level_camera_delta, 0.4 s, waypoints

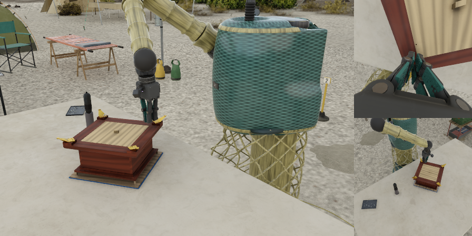R -110 477 1207, 4 100 6, -69 -1 73, 6. Base. Camera 661, 0 37 93, 100 1 0

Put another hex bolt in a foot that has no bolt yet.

R503507503502500502494 B500500500
